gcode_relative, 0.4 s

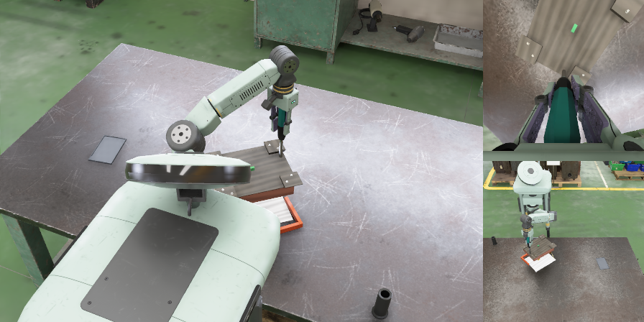R 758 5 317, 0 -1 -100, 38 92 -1, 27. Base. Camera -529 -409 1448, 67 29 -69, 39 -92 -1

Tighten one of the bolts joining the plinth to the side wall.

G91 G1 X-0.7 Y0.7 Z5.0 A0.0 B0.0 C0.0 S0.1
